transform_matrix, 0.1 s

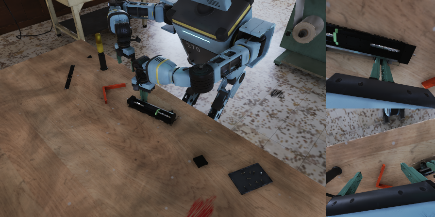R 400 -288 124, 0 0 -100, 0 100 0, 110. L 460 -84 39, 0 1 -100, 22 -97 -1, 7. Base. Camera 1092 660 879, -53 -50 -68, -70 72 1
right matrix: -1.000 0.000 0.001 0.400 0.000 1.000 0.002 -0.288 -0.001 0.002 -1.000 0.124; gripper: 0.110
left matrix: 0.975 0.224 0.004 0.460 0.224 -0.975 0.007 -0.084 0.005 -0.006 -1.000 0.039; gripper: 0.007
base: 0.000 0.000 0.000

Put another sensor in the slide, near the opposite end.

right matrix: -1.000 0.000 0.000 0.400 0.000 1.000 0.002 -0.288 0.000 0.002 -1.000 0.124
left matrix: 0.975 0.224 0.004 0.458 0.224 -0.975 0.007 -0.084 0.005 -0.006 -1.000 0.038; gripper: 0.022
